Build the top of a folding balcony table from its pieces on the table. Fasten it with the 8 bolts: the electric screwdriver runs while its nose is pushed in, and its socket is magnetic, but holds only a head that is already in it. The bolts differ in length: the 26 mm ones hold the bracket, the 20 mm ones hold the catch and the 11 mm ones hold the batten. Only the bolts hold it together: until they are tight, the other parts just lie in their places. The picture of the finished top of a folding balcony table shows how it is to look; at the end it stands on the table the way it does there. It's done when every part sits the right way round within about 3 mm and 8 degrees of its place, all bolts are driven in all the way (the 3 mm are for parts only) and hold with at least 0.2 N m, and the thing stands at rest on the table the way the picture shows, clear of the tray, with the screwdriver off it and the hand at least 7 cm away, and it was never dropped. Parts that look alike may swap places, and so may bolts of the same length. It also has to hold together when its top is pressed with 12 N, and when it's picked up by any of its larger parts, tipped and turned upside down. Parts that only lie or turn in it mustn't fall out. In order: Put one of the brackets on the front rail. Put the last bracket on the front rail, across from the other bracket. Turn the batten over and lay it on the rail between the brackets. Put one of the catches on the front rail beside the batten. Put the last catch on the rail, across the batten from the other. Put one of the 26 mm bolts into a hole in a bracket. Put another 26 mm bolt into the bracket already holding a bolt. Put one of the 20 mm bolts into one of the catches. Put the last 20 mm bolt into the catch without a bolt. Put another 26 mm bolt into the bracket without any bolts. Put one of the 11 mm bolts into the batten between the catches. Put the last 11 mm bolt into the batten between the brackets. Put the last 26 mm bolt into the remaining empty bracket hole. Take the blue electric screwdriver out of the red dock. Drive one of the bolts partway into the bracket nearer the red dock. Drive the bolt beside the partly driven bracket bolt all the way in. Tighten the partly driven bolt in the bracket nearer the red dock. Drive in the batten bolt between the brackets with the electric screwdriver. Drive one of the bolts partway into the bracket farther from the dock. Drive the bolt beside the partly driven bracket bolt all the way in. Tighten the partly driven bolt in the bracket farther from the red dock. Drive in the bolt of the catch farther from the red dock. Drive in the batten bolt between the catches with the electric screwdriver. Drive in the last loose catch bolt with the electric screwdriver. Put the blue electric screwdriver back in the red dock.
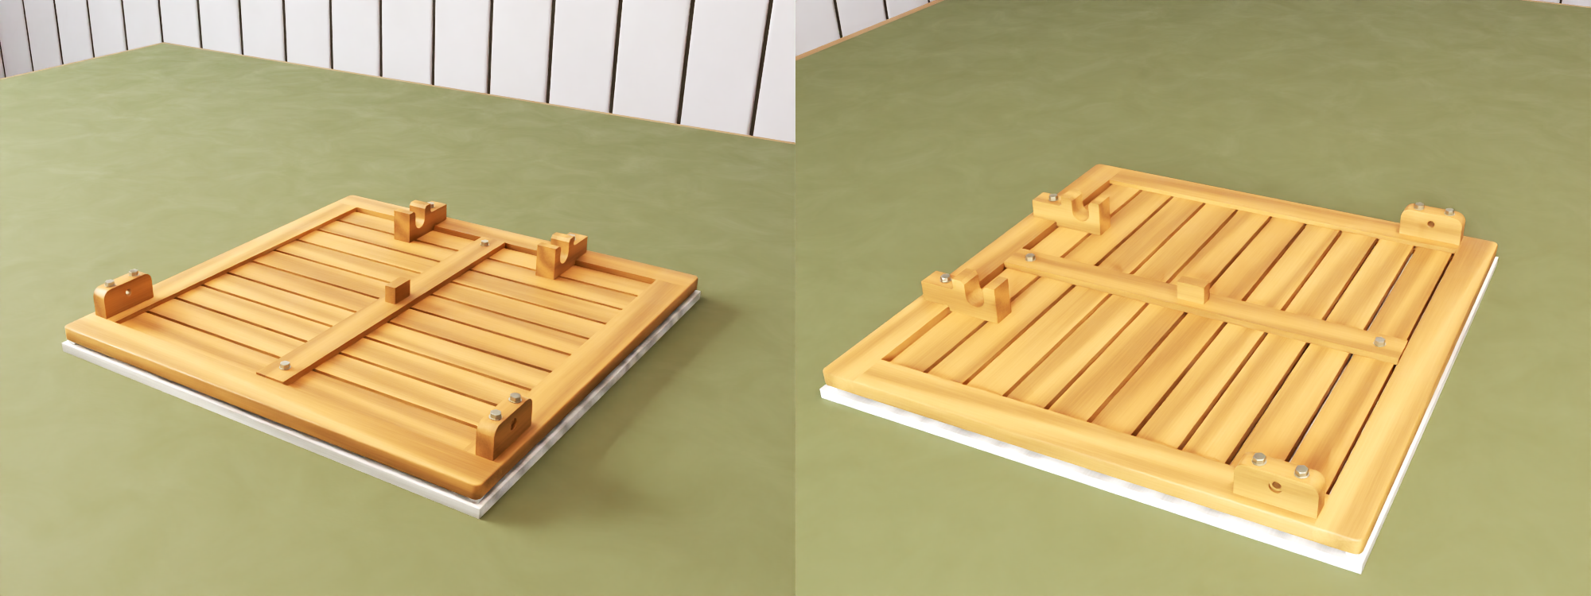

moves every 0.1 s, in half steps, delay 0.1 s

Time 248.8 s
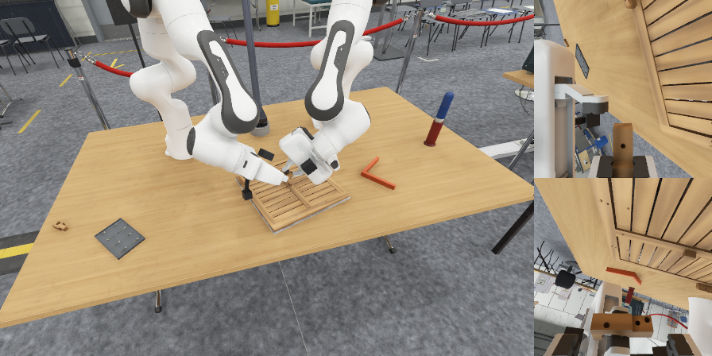C541 R499635412578560519457529585068e423521477 L505637414421558481559581501014e565525503

R405504493497492508500 L502506496480516484500
R397510492497490510500 L502512496467524475500
R393510493497488510500 L502516496456532466500
R391512493497488510500 L503516494454538462500
R389512493497488510500 L503514492456542460500
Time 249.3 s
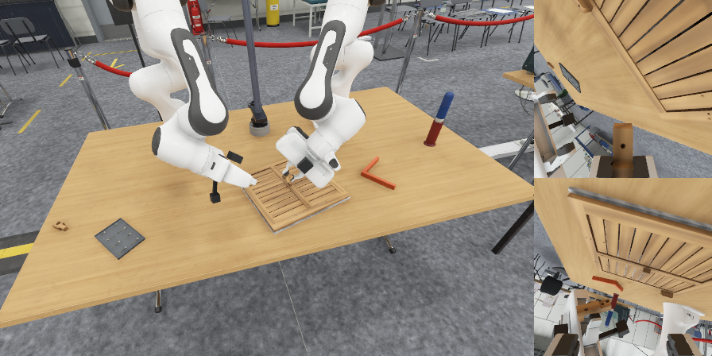C541 R473636411571566523448528581068e415518479 L506639413430568480570563468014e563525503

R389514493497488512500 L505514491458542462500
R389514493497488512500 L503514494460542462500
R391516491497488512500 L505514493464544461500
R388514489497490510500 L503514494466548459500
R388514487497490510500 L505516493466550459500
